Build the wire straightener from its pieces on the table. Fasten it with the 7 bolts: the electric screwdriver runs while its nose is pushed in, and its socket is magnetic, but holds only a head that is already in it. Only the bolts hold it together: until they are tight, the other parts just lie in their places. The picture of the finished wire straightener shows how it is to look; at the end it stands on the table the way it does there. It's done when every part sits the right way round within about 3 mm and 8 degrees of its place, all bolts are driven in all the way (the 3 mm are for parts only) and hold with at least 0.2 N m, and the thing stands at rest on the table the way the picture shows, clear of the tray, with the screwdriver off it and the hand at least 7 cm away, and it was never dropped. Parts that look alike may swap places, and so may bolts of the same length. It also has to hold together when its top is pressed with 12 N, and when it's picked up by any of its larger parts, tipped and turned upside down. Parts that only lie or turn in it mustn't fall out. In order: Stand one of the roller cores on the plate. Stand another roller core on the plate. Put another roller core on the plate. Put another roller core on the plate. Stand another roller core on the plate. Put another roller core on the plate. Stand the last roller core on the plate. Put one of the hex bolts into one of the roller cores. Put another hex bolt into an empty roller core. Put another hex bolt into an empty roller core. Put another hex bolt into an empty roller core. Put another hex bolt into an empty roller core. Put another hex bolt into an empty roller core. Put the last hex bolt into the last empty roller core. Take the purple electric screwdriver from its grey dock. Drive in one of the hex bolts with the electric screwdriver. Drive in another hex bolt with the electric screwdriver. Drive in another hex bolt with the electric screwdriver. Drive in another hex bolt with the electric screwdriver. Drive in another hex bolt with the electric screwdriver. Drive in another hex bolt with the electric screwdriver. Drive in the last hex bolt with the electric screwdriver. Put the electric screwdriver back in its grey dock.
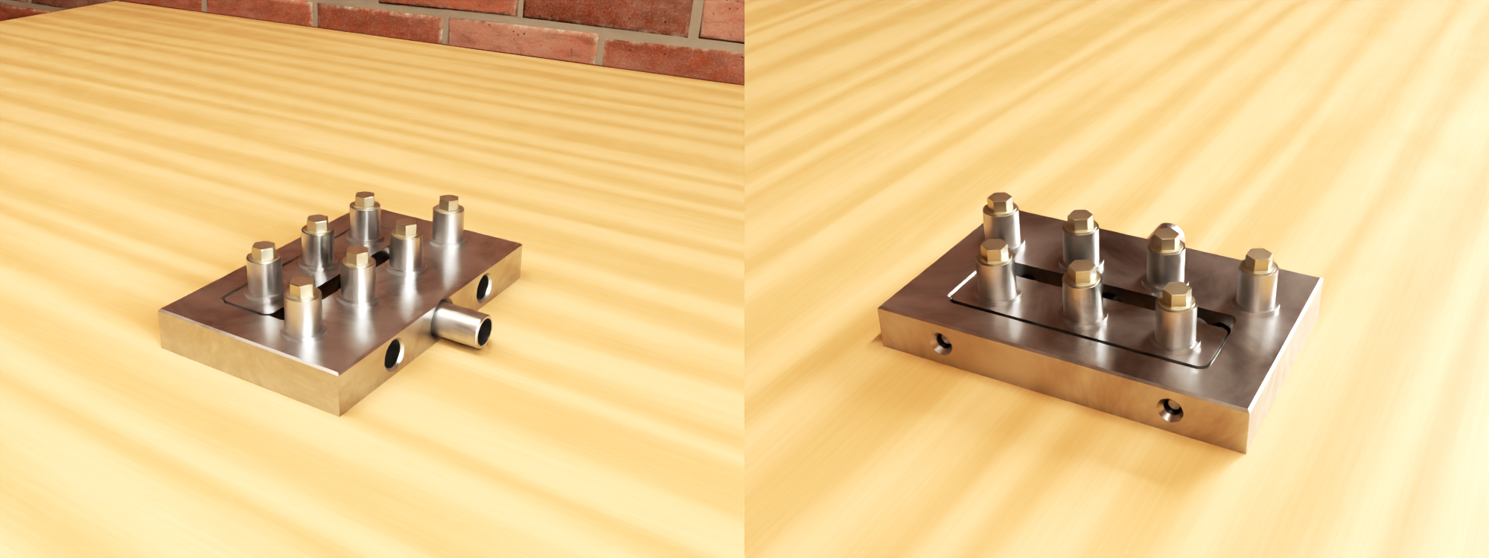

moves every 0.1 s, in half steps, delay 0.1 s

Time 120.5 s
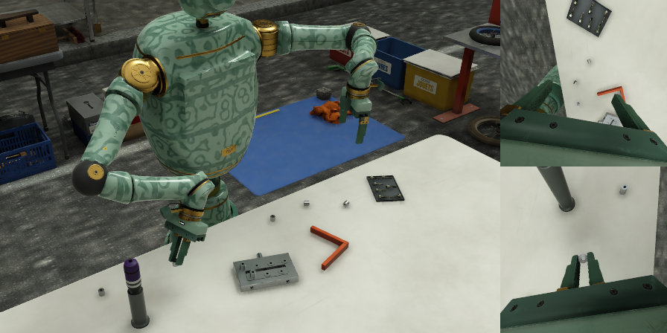C532 R454763547471585456416500555015e407691543 L578710635493600507530509405110e589659703

R595494504500468497500
R595498504500466497500
R596500503499464499500
R593502503499466499500
R592504504496466499500
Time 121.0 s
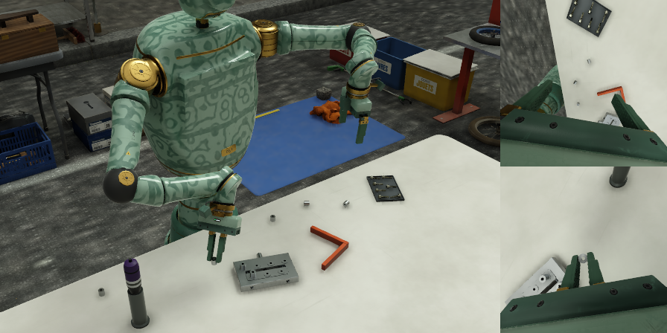C532 R483763548488585449403500522015e425696544 L578710635493600507530509405110e589659703

R592504502496466499500
R593506500496468499500
R595510502496472499500
R591516503494476500500e566502518
R565524504496484499500
